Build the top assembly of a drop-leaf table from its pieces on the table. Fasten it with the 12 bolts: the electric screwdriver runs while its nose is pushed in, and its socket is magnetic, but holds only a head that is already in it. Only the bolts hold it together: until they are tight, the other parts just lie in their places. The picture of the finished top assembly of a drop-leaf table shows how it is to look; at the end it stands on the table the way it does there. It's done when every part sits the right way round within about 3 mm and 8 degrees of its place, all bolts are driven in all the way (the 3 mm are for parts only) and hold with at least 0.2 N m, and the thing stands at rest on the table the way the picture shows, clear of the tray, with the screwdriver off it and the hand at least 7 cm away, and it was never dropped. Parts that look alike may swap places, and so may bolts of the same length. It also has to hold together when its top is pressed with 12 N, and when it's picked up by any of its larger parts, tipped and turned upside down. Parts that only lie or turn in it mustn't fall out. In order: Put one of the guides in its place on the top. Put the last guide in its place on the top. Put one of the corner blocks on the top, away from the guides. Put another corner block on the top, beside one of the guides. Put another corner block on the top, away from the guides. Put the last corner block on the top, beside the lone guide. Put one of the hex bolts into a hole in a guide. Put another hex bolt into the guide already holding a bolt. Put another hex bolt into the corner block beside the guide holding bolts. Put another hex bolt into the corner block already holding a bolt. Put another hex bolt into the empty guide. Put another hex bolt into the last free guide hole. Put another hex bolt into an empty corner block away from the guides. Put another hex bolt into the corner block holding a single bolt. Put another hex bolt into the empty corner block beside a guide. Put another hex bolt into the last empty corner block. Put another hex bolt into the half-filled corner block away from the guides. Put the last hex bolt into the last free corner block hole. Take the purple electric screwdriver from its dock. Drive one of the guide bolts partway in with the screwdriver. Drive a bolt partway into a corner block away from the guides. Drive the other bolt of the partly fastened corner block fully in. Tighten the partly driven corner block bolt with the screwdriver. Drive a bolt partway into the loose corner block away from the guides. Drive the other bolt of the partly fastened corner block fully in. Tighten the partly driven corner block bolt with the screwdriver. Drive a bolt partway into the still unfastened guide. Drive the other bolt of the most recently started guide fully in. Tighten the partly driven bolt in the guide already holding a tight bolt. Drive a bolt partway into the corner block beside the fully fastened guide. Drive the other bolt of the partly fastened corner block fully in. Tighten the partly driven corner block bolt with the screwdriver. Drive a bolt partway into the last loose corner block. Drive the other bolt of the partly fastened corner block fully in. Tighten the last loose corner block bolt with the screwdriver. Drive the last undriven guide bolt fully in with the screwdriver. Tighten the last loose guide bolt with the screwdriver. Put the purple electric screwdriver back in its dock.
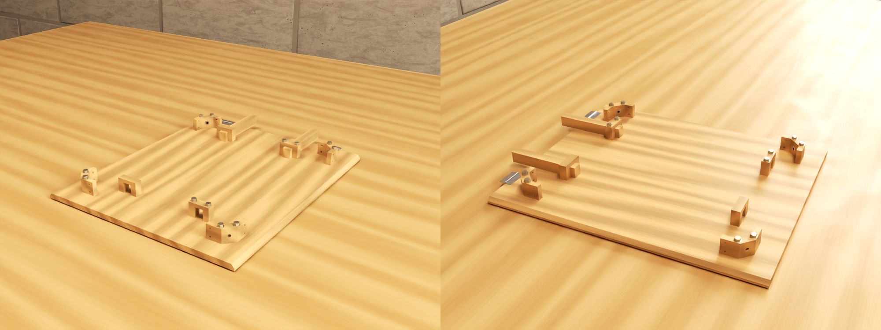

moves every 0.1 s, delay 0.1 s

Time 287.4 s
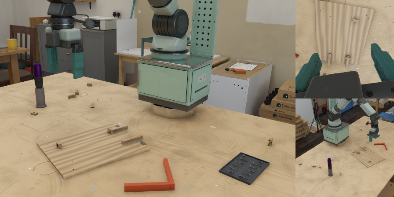C519 R441557463500600500418500558094e487458518

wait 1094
R499501502500500500479
R496504505
R490510513500499500500
R482518524500497500500
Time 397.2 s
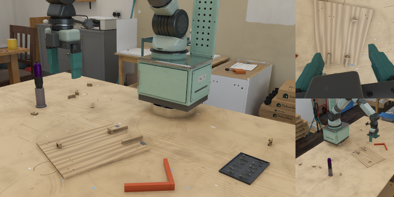C519 R440558465500600500418500558077e486458519

R475525534500496500500
R473527538500496500500
R472527539500496500500
R470527540500495500500
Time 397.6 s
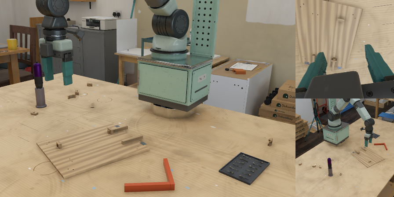C519 R431568479500600500415500553073e480460522

R471527539500495500500
R471528540500496500500
R472528539500496500500
R472527539500496501500
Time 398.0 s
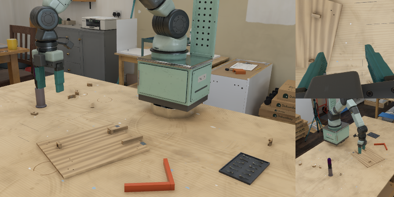C519 R419579495500600500412500548073e469465528

R472527539500495501500
R471527539500495500500
R471528539500496500500
R472529539500496500500
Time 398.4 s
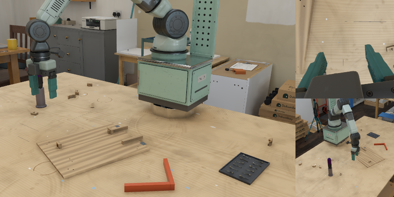C519 R407591511500600500409500542073e459472536

R472529539501496500500
R472528538500496501500
R472528539500496501500
R471529540500496500500
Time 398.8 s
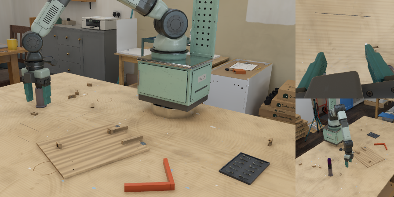C519 R396602527500600500407500536073e448482544

R475526535500496500500
R479521529500496501500
R485514521
R491508512500499500500
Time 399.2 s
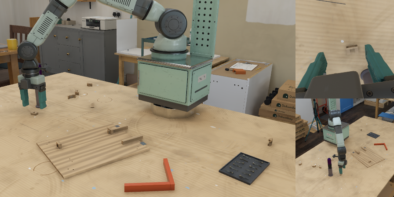C519 R386612541500600500405500531073e441493554

R496504506
hold
hold
hold
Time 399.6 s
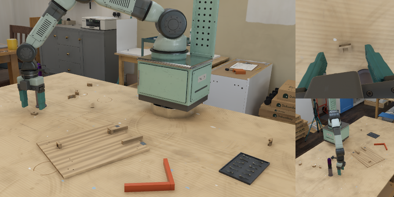C519 R385614543500600500405500531073e439496556

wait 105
R499503500500500500493
R499508501
R499513501500500500493
R500517501
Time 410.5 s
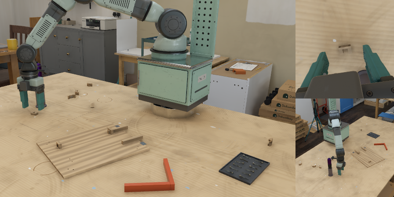C519 R384615543500600500405500531066e439497556

R500516500500500500493
R500511499
R500506499500500500493
R500502500
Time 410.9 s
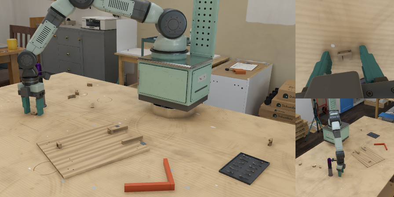C519 R384621543500600500405500531054e438502556

R500500500500500500493
R500500500
R500500500500500500493
hold
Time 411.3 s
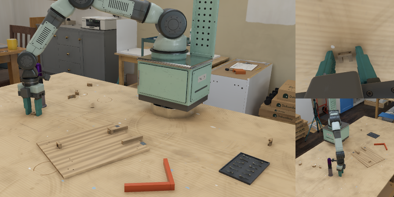C519 R384622543500600500405500531040e438503556

R500500500500500500493
hold
R500500500500500500493
hold
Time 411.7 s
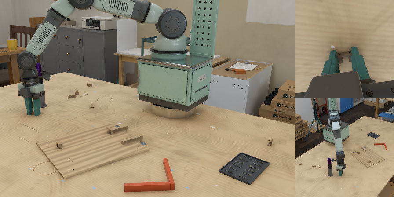C519 R384622543500600500405500531026e437503556

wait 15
R500499500
R500494500
R501486500
R504476500
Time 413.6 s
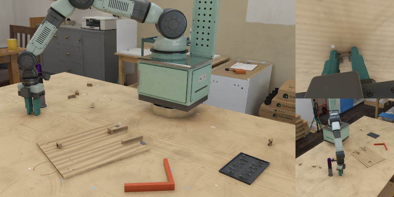C519 R384621543500600500405500531025e438502556

R510470500
R523472500
R536481500
R542492500
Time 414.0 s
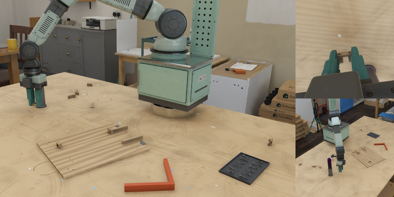C519 R389610543500600500405500531025e442491556

R541500501
R531507501
R521510501
R511510500
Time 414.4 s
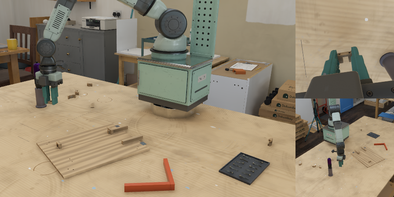C519 R404609543500600500405500531025e446482555

R505507500
hold
R500501500
hold
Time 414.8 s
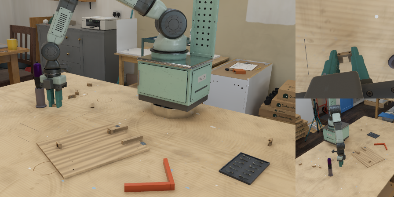C519 R408612543500600500405500531025e446482554

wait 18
R500504500
R500510500
R500516500
R500519500
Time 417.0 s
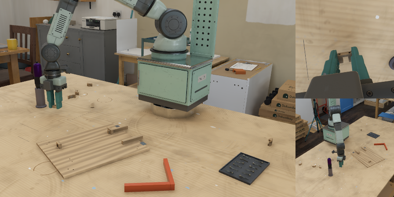C519 R407614543500600500405500531025e445484554

R500516500
R500510500500500501500
R499505500
R500503500
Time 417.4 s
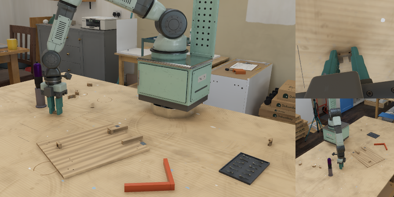C519 R407620543500600500405500531025e443489553

hold
hold
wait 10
R500501500
hold
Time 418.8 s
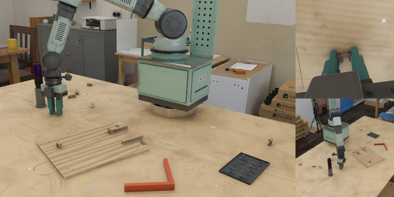C519 R407621543500600500405500531025e443489553

R500502500
hold
R500502500
hold
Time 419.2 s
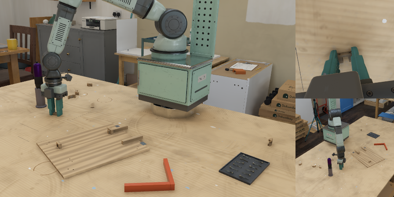C519 R407622543500600500405500531025e442490553

R500502500
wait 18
R500501500500500500515
R500500500500500500506
hold
hold
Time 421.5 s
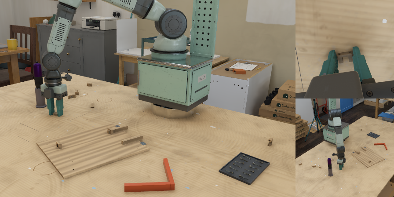C519 R407622543500600500405500531031e442490553

R500499500
hold
hold
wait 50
R500494500
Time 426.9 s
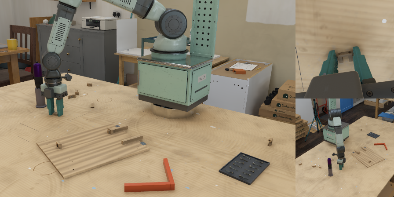C519 R407621543500600500405500531031e442490553

R500484500500500500505
R499482500503500499500
R499488500508500498500
R501496500512500496500
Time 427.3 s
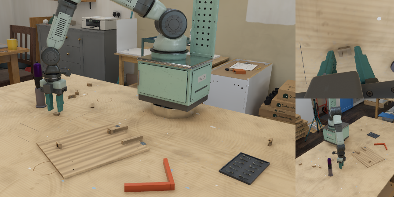C519 R407616543501600503405500531036e444486553

R500497500515500495500
R500497500518500494500
R500496499520500494500
R500496500522500493500
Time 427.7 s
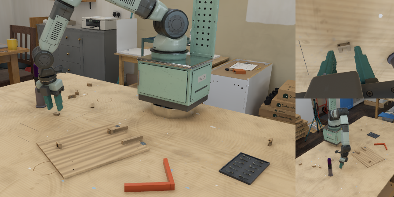C519 R407615543508596525405500531036e446489538

R500496501523500493500
R500496501524500493500
R500495500525500493500
R501496500524500493500
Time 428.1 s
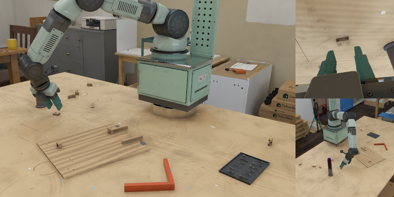C519 R407613544518582554405500531036e449500523

R501496500522500493500
R500497501520500493500
R500497502518500494500
R501499502516500495500
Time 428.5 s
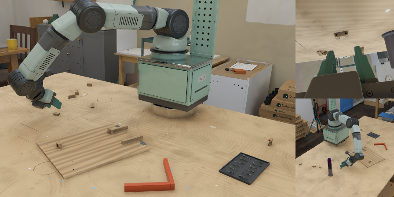C519 R407611543525560576405500531036e450517515

R501499502512500496500
R501500501508500497500
hold
hold
